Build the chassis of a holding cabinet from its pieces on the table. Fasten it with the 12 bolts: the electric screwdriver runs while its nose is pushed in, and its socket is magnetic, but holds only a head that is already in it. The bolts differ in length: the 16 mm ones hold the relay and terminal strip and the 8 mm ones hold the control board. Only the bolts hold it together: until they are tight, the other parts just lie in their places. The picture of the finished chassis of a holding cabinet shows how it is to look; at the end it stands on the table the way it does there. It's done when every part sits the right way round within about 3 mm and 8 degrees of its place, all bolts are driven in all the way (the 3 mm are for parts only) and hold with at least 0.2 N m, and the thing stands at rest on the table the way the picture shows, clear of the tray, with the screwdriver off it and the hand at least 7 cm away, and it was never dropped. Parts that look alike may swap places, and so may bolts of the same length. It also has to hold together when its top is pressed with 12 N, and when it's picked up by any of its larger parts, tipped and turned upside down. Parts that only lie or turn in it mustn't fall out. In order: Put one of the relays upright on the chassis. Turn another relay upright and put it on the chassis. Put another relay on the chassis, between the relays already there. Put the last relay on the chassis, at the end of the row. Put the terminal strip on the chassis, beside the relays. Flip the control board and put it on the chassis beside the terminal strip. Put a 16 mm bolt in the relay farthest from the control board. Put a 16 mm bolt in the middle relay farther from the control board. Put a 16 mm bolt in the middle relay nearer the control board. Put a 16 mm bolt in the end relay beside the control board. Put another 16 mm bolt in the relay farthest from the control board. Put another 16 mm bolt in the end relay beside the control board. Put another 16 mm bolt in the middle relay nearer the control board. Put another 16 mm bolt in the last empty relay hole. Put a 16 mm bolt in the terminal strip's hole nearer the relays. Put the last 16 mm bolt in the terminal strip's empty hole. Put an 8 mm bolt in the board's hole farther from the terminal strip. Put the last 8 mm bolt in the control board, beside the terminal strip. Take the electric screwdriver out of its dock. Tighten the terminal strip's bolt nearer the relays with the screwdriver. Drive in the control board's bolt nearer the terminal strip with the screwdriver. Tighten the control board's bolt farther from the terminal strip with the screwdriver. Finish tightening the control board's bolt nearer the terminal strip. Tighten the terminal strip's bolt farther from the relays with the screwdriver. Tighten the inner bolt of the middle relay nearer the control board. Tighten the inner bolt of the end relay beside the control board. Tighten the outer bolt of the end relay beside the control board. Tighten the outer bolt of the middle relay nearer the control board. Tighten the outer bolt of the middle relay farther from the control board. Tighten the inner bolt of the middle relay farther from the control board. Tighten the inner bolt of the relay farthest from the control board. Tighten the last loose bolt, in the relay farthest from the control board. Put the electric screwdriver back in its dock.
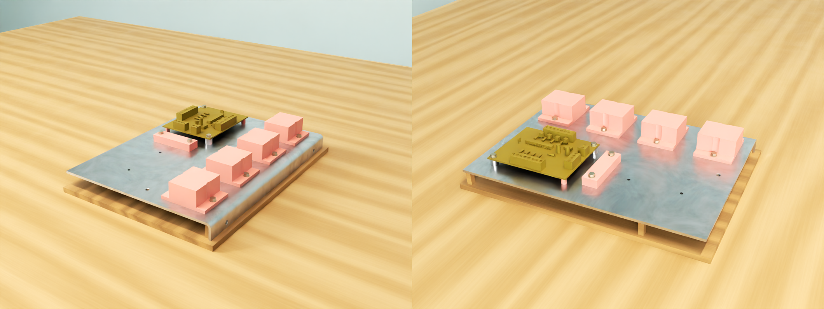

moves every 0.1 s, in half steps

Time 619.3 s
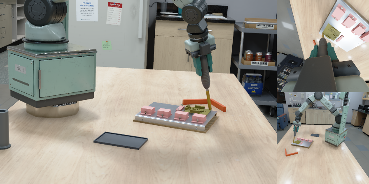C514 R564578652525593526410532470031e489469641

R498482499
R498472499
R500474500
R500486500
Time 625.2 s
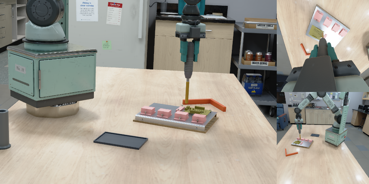C514 R550568654501600501405501468031e484461660

hold
hold
hold
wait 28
R500500500
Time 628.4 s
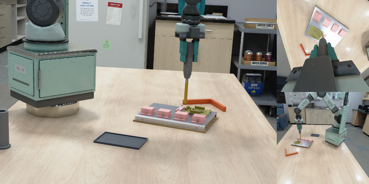C514 R549568655500600500405500469031e484461661

R496512498503500499500
R496522500
R497522501
R499518502
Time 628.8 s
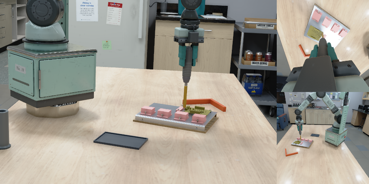C514 R549573655501600501405501469031e485462660

R500514500
R500510500
R500506500
R500506500
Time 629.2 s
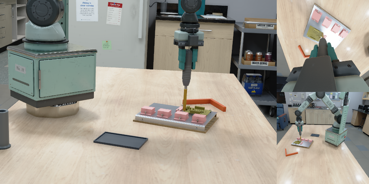C514 R549575655501600501405501469031e487463660

hold
hold
hold
hold
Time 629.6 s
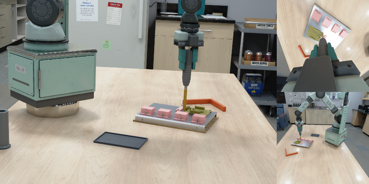C514 R549575655501600501405501469031e487464660

hold
R500504500
R500506500
R500506500
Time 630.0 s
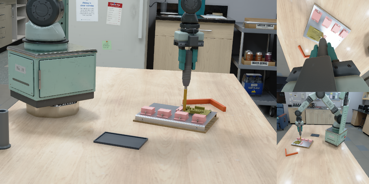C514 R549576655501600501405501469031e487464660

R500506500
R500506500
R500506500
R500506500
